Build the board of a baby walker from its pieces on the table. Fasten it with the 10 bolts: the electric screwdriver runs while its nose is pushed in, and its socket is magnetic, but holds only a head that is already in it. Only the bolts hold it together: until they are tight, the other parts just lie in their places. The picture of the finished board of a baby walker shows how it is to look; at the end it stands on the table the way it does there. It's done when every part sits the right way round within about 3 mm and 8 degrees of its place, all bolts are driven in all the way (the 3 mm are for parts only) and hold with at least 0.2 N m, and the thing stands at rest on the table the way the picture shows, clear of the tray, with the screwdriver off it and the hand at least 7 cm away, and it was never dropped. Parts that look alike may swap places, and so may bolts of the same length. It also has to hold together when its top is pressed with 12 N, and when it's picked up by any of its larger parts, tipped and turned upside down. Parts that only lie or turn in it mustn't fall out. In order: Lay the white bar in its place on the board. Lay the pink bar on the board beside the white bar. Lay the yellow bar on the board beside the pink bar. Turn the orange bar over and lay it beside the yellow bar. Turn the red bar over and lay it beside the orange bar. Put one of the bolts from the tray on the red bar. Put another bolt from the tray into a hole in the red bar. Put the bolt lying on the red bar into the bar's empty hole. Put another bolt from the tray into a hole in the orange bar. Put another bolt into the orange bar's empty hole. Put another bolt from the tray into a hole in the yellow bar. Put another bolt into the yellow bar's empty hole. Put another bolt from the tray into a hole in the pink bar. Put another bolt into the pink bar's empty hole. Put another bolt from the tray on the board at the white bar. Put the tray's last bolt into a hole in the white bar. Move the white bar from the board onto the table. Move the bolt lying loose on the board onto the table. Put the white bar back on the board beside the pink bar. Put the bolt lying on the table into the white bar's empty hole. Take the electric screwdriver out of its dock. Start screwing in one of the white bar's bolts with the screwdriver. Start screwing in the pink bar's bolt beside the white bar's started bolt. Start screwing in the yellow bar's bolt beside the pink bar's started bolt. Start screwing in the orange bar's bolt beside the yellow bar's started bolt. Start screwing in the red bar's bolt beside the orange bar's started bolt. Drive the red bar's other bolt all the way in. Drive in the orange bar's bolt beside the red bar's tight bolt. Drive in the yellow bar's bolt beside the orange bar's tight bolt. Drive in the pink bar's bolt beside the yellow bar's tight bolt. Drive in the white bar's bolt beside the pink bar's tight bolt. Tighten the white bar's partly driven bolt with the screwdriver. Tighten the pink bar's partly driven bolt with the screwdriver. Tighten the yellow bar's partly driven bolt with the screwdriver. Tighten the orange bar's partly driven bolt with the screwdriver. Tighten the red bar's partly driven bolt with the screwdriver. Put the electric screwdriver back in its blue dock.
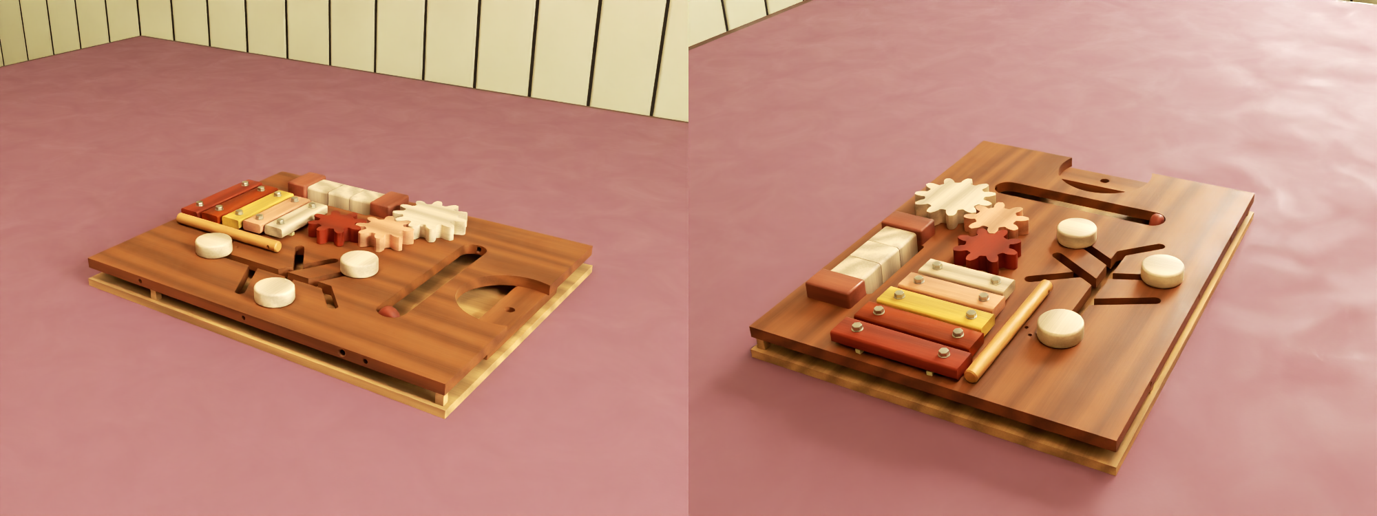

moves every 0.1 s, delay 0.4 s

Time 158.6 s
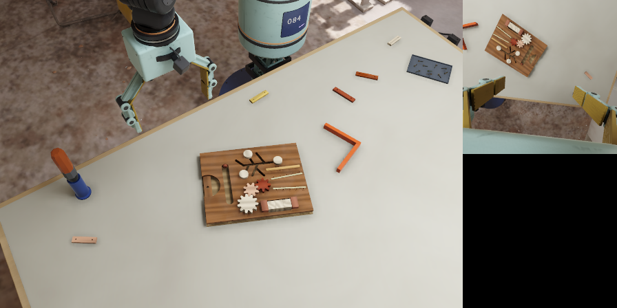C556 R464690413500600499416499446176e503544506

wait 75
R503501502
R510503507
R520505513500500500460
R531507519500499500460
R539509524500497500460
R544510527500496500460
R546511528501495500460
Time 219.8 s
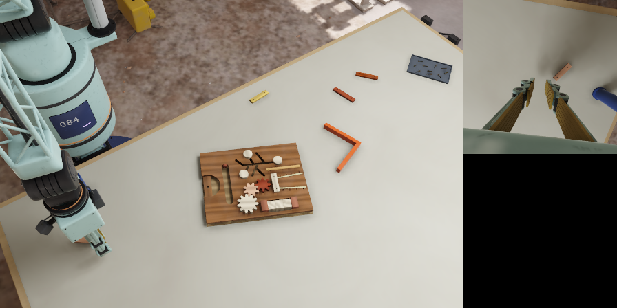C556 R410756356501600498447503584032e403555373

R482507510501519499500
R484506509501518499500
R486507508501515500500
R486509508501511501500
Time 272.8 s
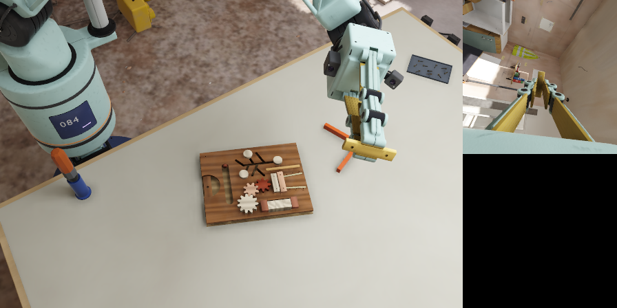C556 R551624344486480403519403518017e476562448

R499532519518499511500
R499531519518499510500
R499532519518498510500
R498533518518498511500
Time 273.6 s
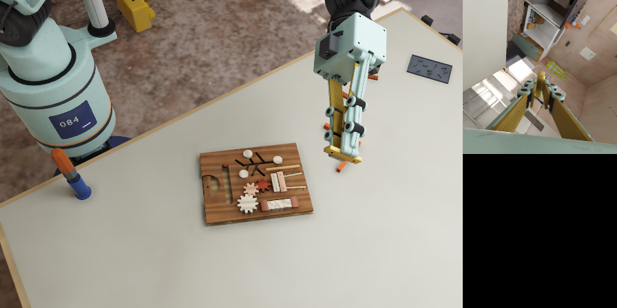C556 R550652362486523404551418473017e473556458

R498532517518494509500
R498533518518494509500
R498533519518493509500
R498533519518492508500
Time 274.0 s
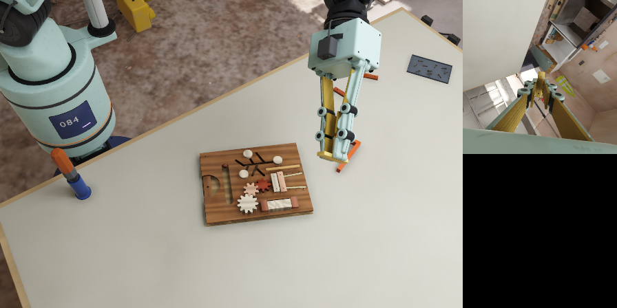C556 R549666370487542410565435460017e471554460

R497533518518491507500
R498533517518491507500
R499533516518491507500
R499533516518490507500
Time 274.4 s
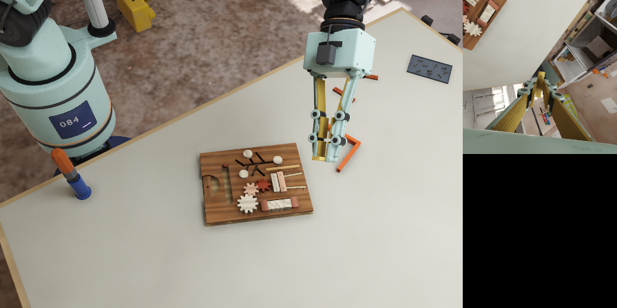C556 R548679377488559420576454454017e470553459

R498534516517489506500
R498533517517489505500
R498533517517489504500
R498533517518489504500
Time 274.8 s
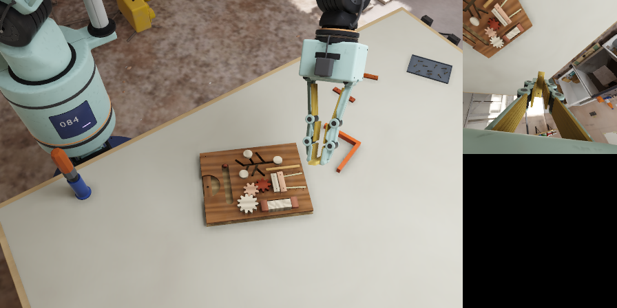C556 R548693385490574434586473457017e469552457

R497534516517488504500
R497535516517487503500
R497535515517487502500
R497535514517488501500
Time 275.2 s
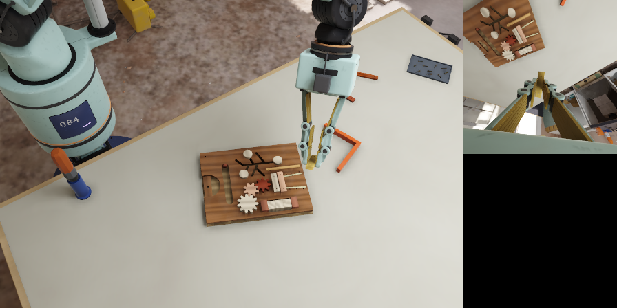C556 R548704391493585447593487466017e469553454

R498535513517487501500
R498536513517487501500
R497540513516487500500
R496544514516487499500
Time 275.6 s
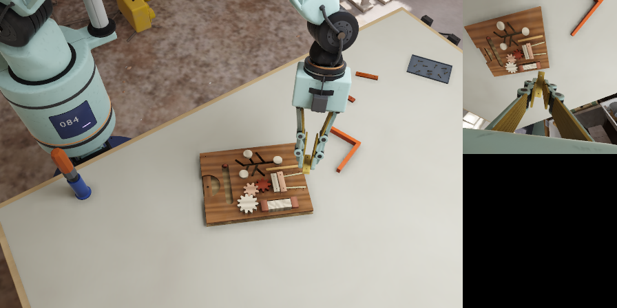C556 R547720399496595468599498483017e470556448

R497547514513489498500
R498545513511492498500
R498541510507495498500
R498536506
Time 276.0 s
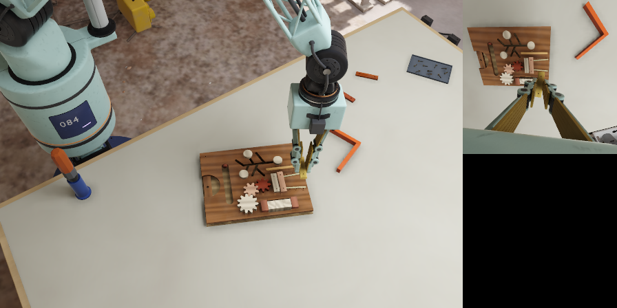C556 R546735404498599487600502502017e473562440

R498527504
R499519502
R499510501
hold
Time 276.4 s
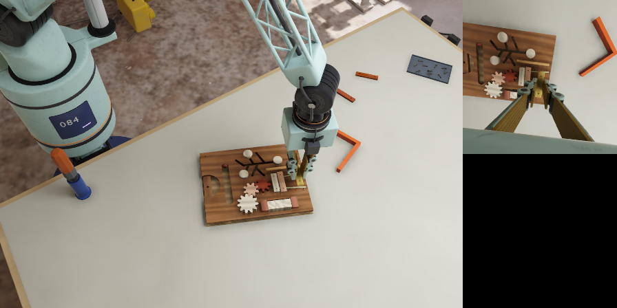C556 R546753409501600499599499513017e480572434

hold
hold
hold
hold
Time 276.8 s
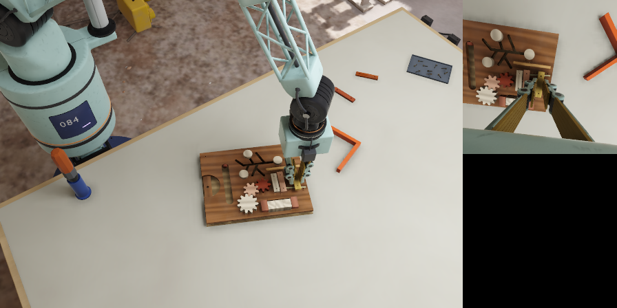C556 R545760410501600499599499513017e483577432

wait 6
R500501500
R500503501
R500504501
R500504501
R500503501
R500503501
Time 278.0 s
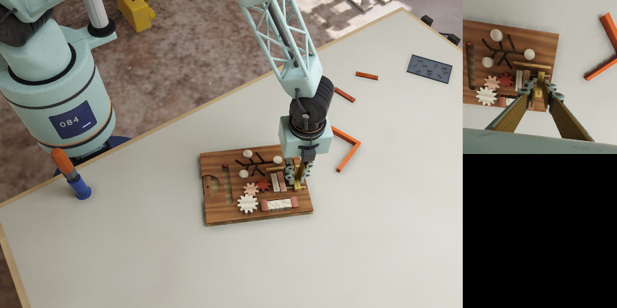C556 R545760410502600499599499513017e483577432

R500502500501500500515
hold
hold
hold
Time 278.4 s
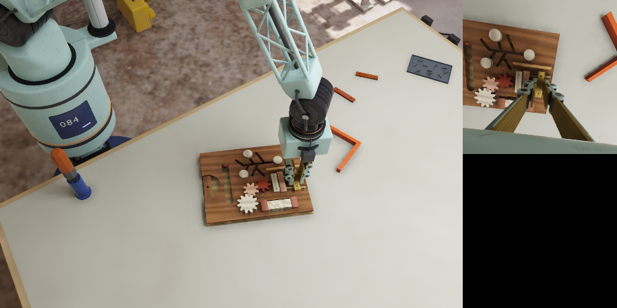C556 R545762410501600499599499513017e484578432

hold
hold
R501499501499500503500
R502498501498500509500
